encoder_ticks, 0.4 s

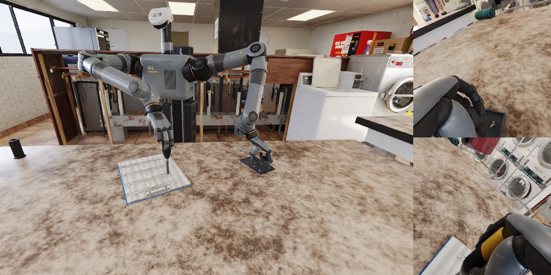R joints 91 26 -89 85 -111 42 -135, 498 187 914, 1 5 -100, 69 72 4, 27, tips 17 27 123, 26 70 125, 6 70 124, -14 42 56. L joints 46 112 -97 112 -147 43 -33, 329 582 786, 27 -3 -96, -7 -100 1, 1, tips 18 -34 107, 25 -59 109, 6 -44 75, -13 -40 66. Torso joints 641. Base. Camera 1150 526 1245, -90 -23 -38, -26 97 2
3088,2341,1039,3013,785,2527,509,27,17,27,123,26,70,125,6,70,124,-14,42,56,2574,3323,945,3321,378,2533,1669,1,18,-34,107,25,-59,109,6,-44,75,-13,-40,66,641,0,0,2048

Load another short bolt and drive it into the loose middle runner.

3088,2343,1038,3020,780,2527,515,11,21,60,110,26,53,120,5,54,118,-13,42,56,2574,3322,945,3320,378,2533,1669,1,18,-34,107,25,-59,109,6,-44,75,-13,-40,67,641,0,0,2048
